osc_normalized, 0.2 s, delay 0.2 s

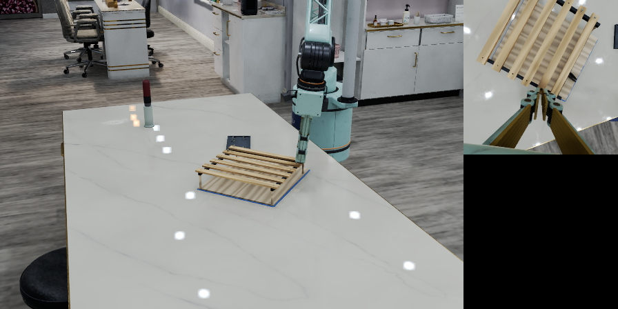R 438 767 101, 7 -9 -99, -41 -91 5, 6. Base. Camera 1115 2313 786, -25 -89 -38, -96 28 -1

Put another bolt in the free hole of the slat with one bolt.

[0.000, 0.000, -0.019, 0.000, 0.000, 0.000, 0.93, 0.000, 0.000, 0.000]
